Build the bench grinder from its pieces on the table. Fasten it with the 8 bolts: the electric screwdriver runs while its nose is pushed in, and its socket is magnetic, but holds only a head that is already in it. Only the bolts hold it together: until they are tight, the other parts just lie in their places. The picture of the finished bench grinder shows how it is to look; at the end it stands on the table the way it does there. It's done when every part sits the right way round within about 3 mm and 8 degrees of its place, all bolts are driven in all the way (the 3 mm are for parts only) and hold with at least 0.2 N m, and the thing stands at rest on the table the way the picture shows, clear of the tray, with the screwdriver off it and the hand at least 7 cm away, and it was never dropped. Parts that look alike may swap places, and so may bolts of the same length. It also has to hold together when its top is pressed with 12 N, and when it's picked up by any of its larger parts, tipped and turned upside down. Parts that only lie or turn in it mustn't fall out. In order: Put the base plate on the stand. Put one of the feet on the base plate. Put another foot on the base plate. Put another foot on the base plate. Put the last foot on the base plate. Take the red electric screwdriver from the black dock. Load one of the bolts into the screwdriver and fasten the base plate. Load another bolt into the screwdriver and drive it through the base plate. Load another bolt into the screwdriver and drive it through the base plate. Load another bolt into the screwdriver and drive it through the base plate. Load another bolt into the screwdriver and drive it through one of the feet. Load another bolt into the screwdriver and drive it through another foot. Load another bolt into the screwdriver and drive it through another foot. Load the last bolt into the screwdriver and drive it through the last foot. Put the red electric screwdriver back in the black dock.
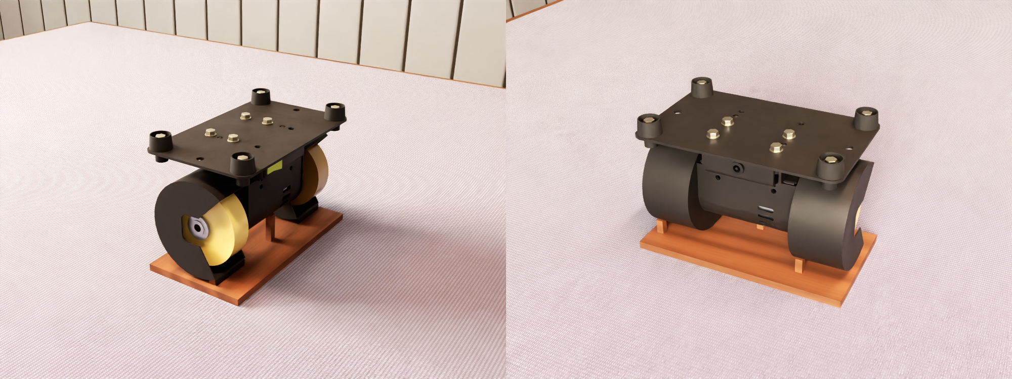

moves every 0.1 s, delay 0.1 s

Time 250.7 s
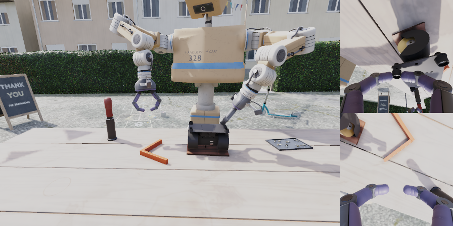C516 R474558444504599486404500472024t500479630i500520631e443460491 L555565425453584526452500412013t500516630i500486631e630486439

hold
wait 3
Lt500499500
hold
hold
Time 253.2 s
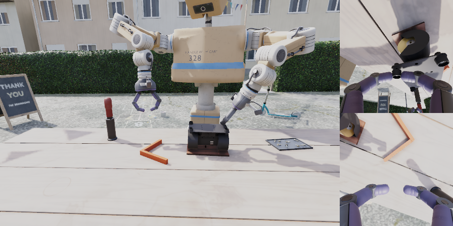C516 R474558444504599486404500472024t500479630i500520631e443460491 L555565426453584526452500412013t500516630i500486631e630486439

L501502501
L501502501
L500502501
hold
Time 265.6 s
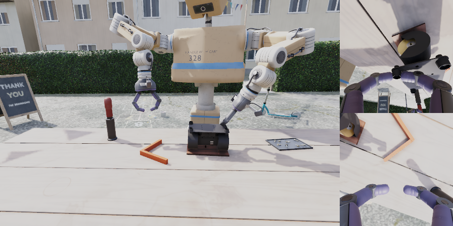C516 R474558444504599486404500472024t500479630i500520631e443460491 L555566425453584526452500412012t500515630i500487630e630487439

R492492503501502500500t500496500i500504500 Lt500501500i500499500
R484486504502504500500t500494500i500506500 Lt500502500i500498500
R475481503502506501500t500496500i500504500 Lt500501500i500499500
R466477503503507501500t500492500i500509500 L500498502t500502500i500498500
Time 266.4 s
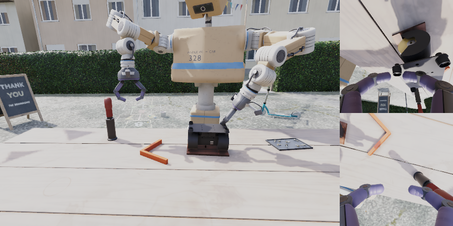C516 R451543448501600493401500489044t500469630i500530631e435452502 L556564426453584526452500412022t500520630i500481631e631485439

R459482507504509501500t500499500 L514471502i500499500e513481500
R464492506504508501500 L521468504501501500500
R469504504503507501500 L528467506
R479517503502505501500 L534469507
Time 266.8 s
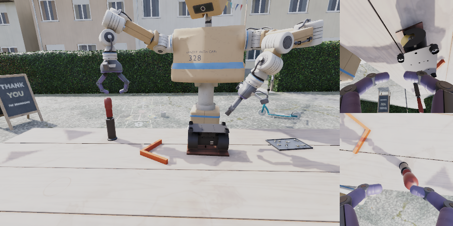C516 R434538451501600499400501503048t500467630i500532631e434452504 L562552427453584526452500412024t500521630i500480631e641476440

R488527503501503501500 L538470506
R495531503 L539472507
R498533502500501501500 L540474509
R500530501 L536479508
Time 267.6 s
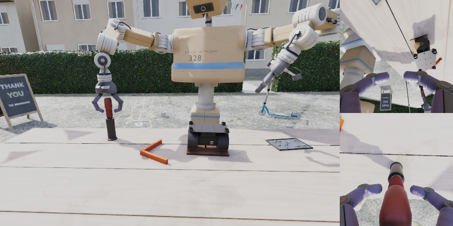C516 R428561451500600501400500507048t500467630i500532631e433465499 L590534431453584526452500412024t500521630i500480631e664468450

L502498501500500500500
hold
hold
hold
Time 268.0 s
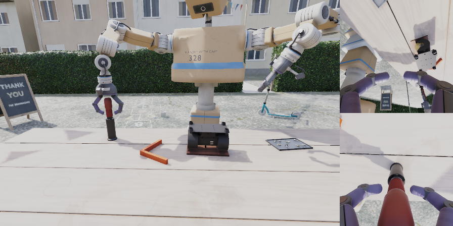C516 R428562451500600501400500507048t500467630i500532631e433465500 L591533431453584526452500412024t500521630i500480631e664468450

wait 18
Rt500500501i500499500
R500501501t500503500i500494498
R501503502t500507498i500489496
R501503502499499501500t500512496i500482493
R501502501t500516493i500478490
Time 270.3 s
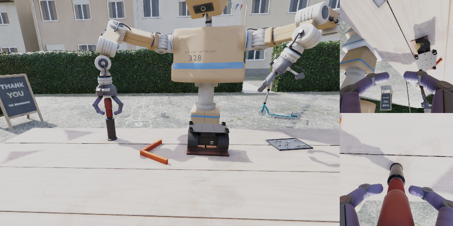C516 R428563451500600501400500507037t500472629i500525628e433466500 L591533431453584526452500412024t500521630i500480631e664468450

R501501501500500500500t500498501i500506503
Rt500494503i500511506
Rt500492503i500513506 L501499501
Rt500504502i500499503
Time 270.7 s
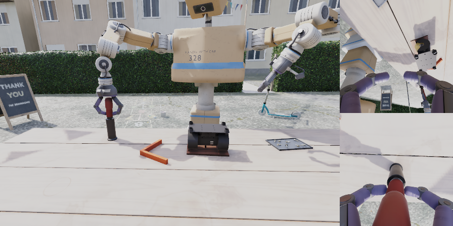C516 R428564451499600500400499507037t500473630i500526630e433466499 L591533431453584526452500412024t500521630i500480631e664468450

Rt500509500i500495500
Rt500508500i500492499
Rt500505499i500494499
Rt500497499i500499499
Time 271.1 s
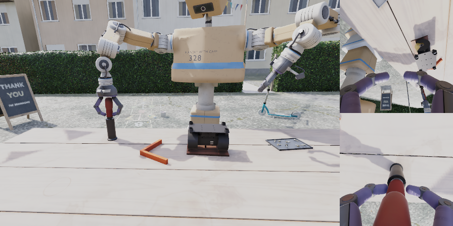C516 R429564451499600500400499507028t500478631i500523631e433466499 L591533431453584526452500412024t500521630i500480631e664468450

R500498501t500503497i500491496
Rt500509494i500483491
Rt500514493i500479488
hold
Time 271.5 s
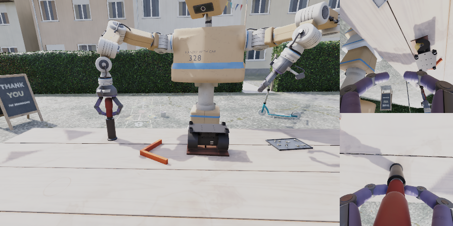C516 R428564451499600500400499507024t500479629i500519630e433466499 L591533431453584526452500412024t500521630i500480631e664468450

Rt500514493i500479488
Rt500514493i500478488
hold
hold
hold
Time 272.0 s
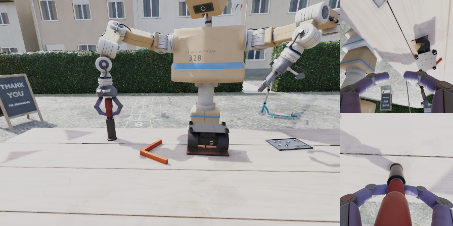C516 R428564451499600500400499507024t500479629i500519630e433466499 L591533431453584526452500412024t500521630i500480631e664468450

Ri500478487
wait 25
R501495502
R500490502
R501480501
R502471501
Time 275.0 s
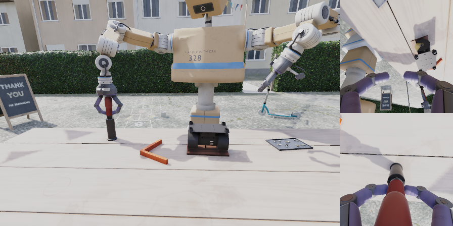C516 R428560451499600500400499507024t500479629i500519630e433464500 L591533431453584526452500412024t500521630i500480631e664468450

R502463500
R501457501
R501455501
R502454501
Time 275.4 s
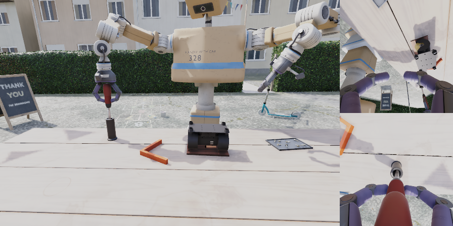C516 R429543451499600500400499507024t500479629i500519630e433455503 L591533431453584526452500412024t500521630i500480631e664468450

R502458501
R501466502
R501476502
R501485502
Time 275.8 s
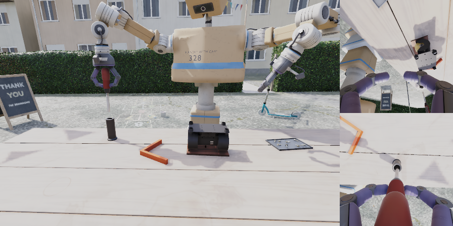C516 R429528451499600500400499507024t500479629i500519630e436447504 L591533431453584526452500412024t500521630i500480631e664468450

R501492501
R500496501
Re504498497
hold
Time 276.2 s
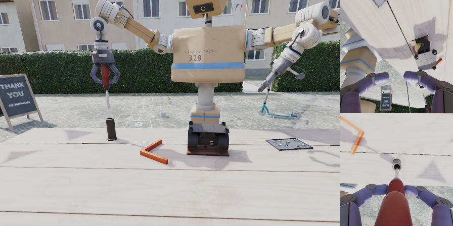C516 R429527451499600500400499507024t500479629i500519630e437446504 L591533431453584526452500412024t500521630i500480631e664468450

Ri500478486
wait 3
B500500502
B500500513
B500500530
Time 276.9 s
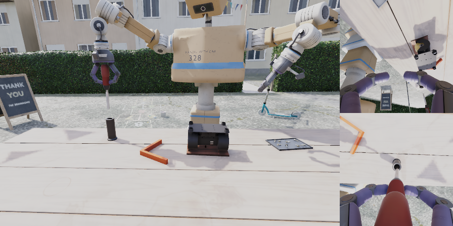C516 R429527450499600500400499506024t500479629i500519630e438446502 L592533431453584526453500412024t500521630i500480631e666468452

Rt500514493 B500500543
B500500548
B500500545
B500500532
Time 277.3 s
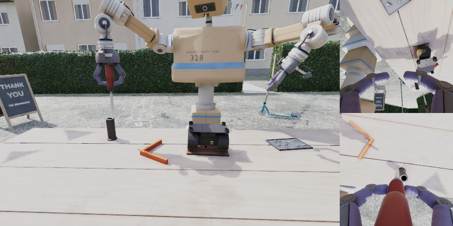C516 R441527434499600500400499493024t500479630i500519630e443446486 L605533436450584520464500407024t500521630i500480631e676468467

B500502513
B500511502
B500525499
B500539499
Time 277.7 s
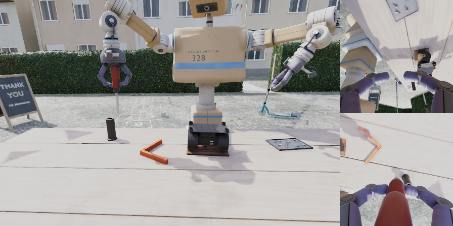C516 R447527430500600500401500490024t500479630i500519630e449446483 L611533438449584518468500405024t500521630i500480631e682468470

B500550499
B500553500
B500551500
B500544499
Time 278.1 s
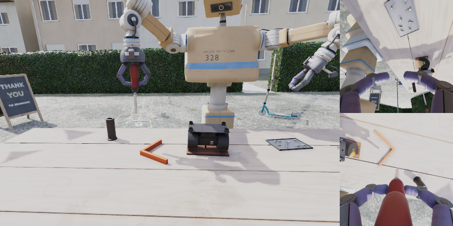C516 R471526428499600500401499489024t500479630i500519630e472446482 L635534436449584518468500405024t500521630i500480631e704468468

B500533499
B500518500
hold
hold
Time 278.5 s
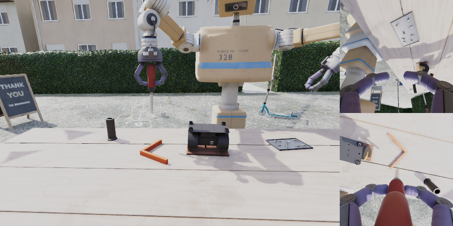C516 R482526427499600500401499490024t500479630i500519630e480446481 L646533435449584518468500405024t500521630i500480631e713468467

hold
hold
hold
hold
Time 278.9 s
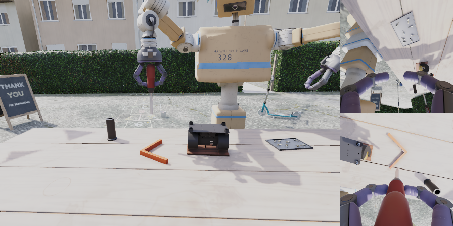C516 R481527427499600500401499490024t500479630i500519630e481446481 L645533435449584518468500405024t500521630i500480631e713468467

hold
hold
hold
hold
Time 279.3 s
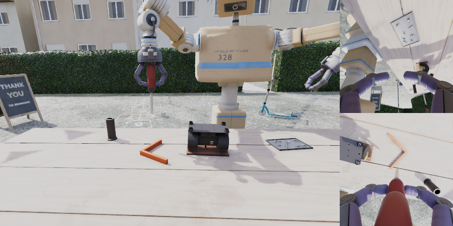C516 R481527427499600500401499490024t500479630i500519630e480446481 L645533435449584518468500405024t500521630i500480631e713468467

hold
hold
hold
hold
hold
hold
hold
hold
hold
hold
hold
hold
hold
hold
hold
hold
hold
hold
hold
hold
hold
Ri500477486
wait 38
Rt500513494
hold
Lt500497500i500503500
R505498501500500499500 L496500501500497499500t500497498i500504498
R510498500500501496500 L491501500501494497500t500493497i500510495
R519499498500502492500 L482506498503488495500t500490495i500515492
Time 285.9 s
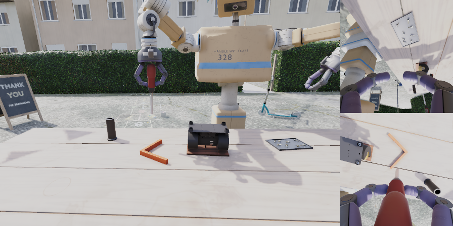C516 R483527427501600500401501490024t500479630i500519630e481446481 L644534435450585517471501404019t500518629i500483630e712468466

R527499497500502489500 L473513497504481492500t500488494i500517490
R535498496500503486500 L470522496505475489500t500491496i500512494
R542498495501504483500 L470529496506472488500t500493498i500510497
R545499494501504481500 L471536498506470487500t500494499i500507499
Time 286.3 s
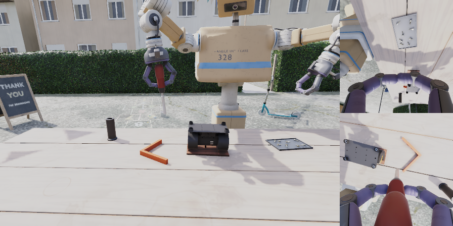C516 R496527425519598500402519494024t500479630i500519630e480449480 L632542433458590509502510401000t500509625i500495623e702472458

R544500493500503481500 L475541498506469487500t500505505i500492507
R544502493500504481500 L478544499506469486500i500492505
R543505494500504482500 L481544501505470486500t500505503
R544507496500504481500 L482547501505469487500
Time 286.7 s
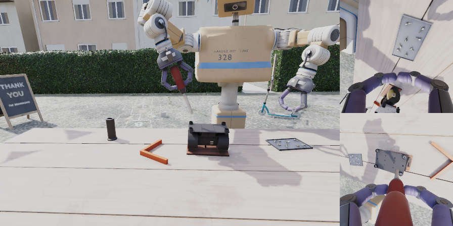C516 R516528420545590498410545500024t500479630i500519630e478457478 L621560432475597502548514413006t500512630i500490630e684481450

R542509496500504481500 L486548500505471488500
R539510497501504482500 L490543500504476489500
R533510499500503485500 L496535501503481491500
R524509501500502489500i500477485 L500524502502488495500e479512501
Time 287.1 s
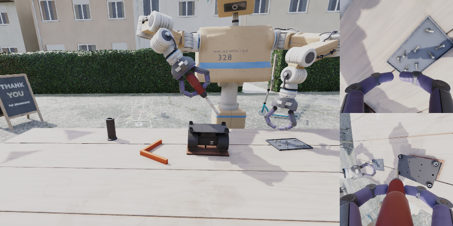C516 R534533418566575496425566505024t500479630i500519630e475469477 L615580432492600503579509440009t500513630i500488630e666492449

R514506502500502493500 L502514501500495498500
R507502502499501496500 L502505500
hold
L501499501500500500500
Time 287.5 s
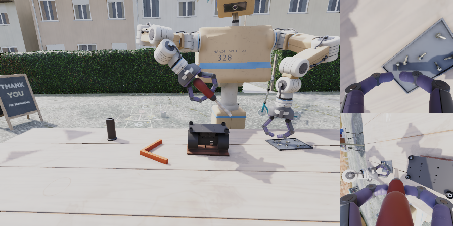C516 R539535418572569494431573505024t500479630i500519630e474474477 L616586432495600504584507446009t500513630i500488630e664493449

R501498501
hold
hold
hold
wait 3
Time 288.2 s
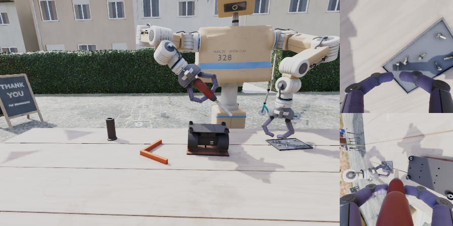C516 R539536418572569494431573505024t500479630i500519630e474474477 L616586431495600504584507446009t500513630i500488630e663493449

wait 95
L502498500500497500500
L503496498500494499500
L505494493499488497500
L507492489498481495500
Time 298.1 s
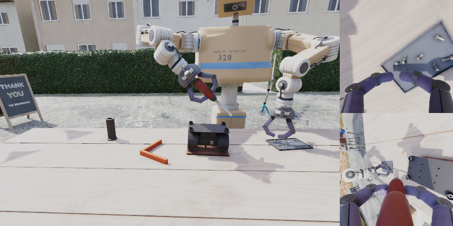C516 R539536418572569494431573505024t500479630i500519630e474474477 L616585430496600503589504455009t500513630i500488630e663493449

L510493485498476494500
L511496483498473494500e483495500
L511499486498476495500
L509502490498482496500
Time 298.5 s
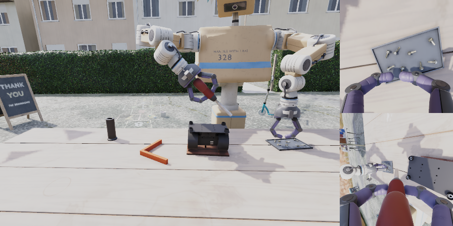C516 R539535418572569494432573505024t500479630i500519630e474473477 L621583422504600500599496491009t500513630i500488630e658491449

L506504495499489497500
L503503499500495498500
L502502501
L501500501499500500500
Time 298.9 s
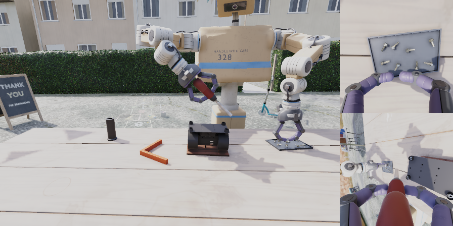C516 R539536418572569494431573505024t500479630i500519630e474473477 L622585420508600501600492502009t500513630i500488630e654493450

hold
hold
hold
hold
hold
L501499502
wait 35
L502501502500500502500
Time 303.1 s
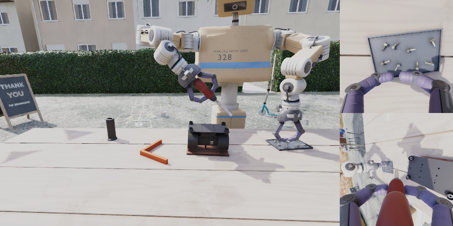C516 R539536418572569494431573505024t500479630i500519630e474473477 L622586420507600500600493501009t500513630i500488630e655493450

L502505501500500504500
L503507500500500505500
L503508500500501505500
L502507501
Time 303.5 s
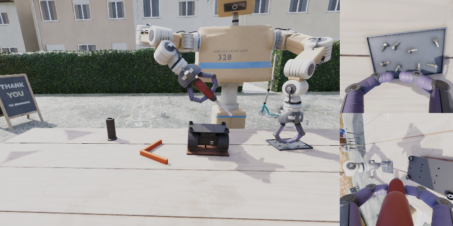C516 R539536418572569494431573505024t500479630i500519630e474473477 L622588420502600500600498501009t500513630i500488630e659495450

L502506501
L501505501
L501505501
L501505501
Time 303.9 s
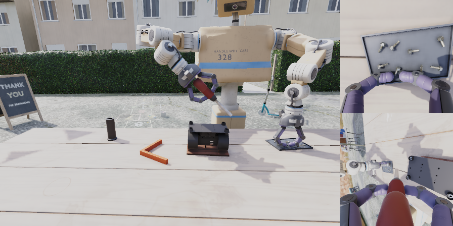C516 R539536418572569494432573505024t500479630i500519630e474473477 L622592420501600501600499500009t500513630i500488630e658497450

L501505501
L501507501
L501510502t500500502i500499502
L501511502t500498501i500502500
